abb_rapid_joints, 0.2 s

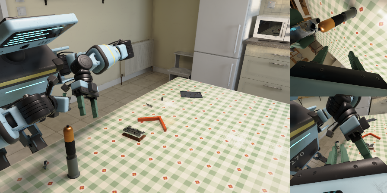R joints 110 32 -64 102 -38 66 -57, 412 15 1048, -49 82 -30, 86 51 -1, 13. L joints 141 42 -93 131 -112 64 -66, 490 64 994, 59 -39 -71, -8 84 -53, 66. Torso joints 327. Base. Camera 1113 -455 1429, -52 74 -41, 81 59 3
T_ROB_R: MoveAbsJ [109.7,32.3,-64.2,102.0,-38.5,65.8,-56.7], vmax, fine, tool0;
T_ROB_R: g_MoveTo 12.8;
T_ROB_L: MoveAbsJ [141.5,41.8,-93.3,130.9,-112.4,64.4,-66.3], vmax, fine, tool0;
T_ROB_L: g_MoveTo 65.7;
Set_torso [326.6];
Set_base [0.0,0.0,0.0];

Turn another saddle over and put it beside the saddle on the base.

T_ROB_R: MoveAbsJ [109.6,32.7,-64.3,99.1,-33.8,68.1,-51.6], vmax, fine, tool0;
T_ROB_R: g_MoveTo 8.9;
T_ROB_L: MoveAbsJ [143.3,41.2,-94.2,130.7,-111.2,62.3,-74.9], vmax, fine, tool0;
